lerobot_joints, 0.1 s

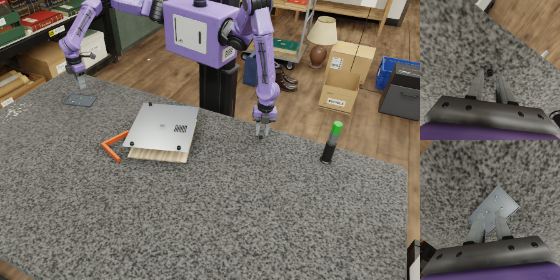R joints 120 63 42 95 -55 -81 58, 510 -393 82, 0 0 -100, 18 98 0, 25. L joints 150 23 -49 133 43 -16 -53, 236 484 38, 0 0 -100, -55 84 0, 29. Torso joints 696. Base. Camera 1252 941 919, -62 -45 -65, -60 80 1
{"right_j1.pos": 119.5, "right_j2.pos": 62.5, "right_j3.pos": 42.3, "right_j4.pos": 94.7, "right_j5.pos": -54.6, "right_j6.pos": -81.2, "right_j7.pos": 57.9, "right_grip.pos": 27, "left_j1.pos": 150.3, "left_j2.pos": 23.2, "left_j3.pos": -48.6, "left_j4.pos": 133.0, "left_j5.pos": 42.6, "left_j6.pos": -15.8, "left_j7.pos": -53.0, "left_grip.pos": 31, "t1.pos": 696.1, "forward.pos": 0.0, "left.pos": 0.0, "turn_left.pos": 0.0}

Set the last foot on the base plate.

{"right_j1.pos": 119.5, "right_j2.pos": 62.6, "right_j3.pos": 42.3, "right_j4.pos": 94.7, "right_j5.pos": -54.6, "right_j6.pos": -81.2, "right_j7.pos": 57.9, "right_grip.pos": 27, "left_j1.pos": 149.7, "left_j2.pos": 25.9, "left_j3.pos": -47.9, "left_j4.pos": 132.6, "left_j5.pos": 42.0, "left_j6.pos": -13.1, "left_j7.pos": -54.4, "left_grip.pos": 26, "t1.pos": 696.1, "forward.pos": -0.1, "left.pos": 0.0, "turn_left.pos": 0.0}
